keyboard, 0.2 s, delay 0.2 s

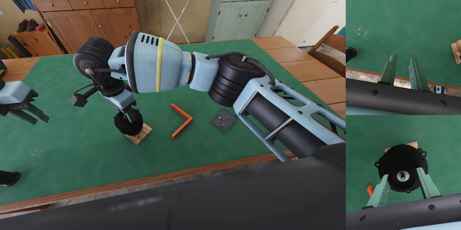R -167 360 254, 0 100 -1, -79 0 61, 50. L -408 310 202, 0 100 1, 98 0 17, 24. Head -10 55. Camera 497, 0 82 57, 100 0 0

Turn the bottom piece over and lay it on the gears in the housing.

R> f2 s1 k1 l1 x10
